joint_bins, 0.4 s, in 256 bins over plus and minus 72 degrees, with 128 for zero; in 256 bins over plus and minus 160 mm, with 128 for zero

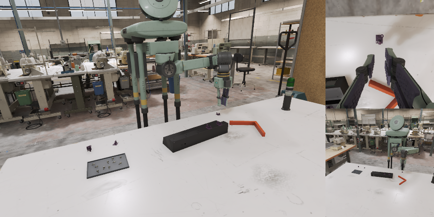R joints -90 92 80 124 82 97 147, 577 184 84, 0 0 -100, 4 100 0, 20. Torso joints 601. Base. Camera 1373 -503 429, -87 35 -34, 39 92 -6

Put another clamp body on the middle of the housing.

123 122 138 135 137 123 127 43 128 128 128 128
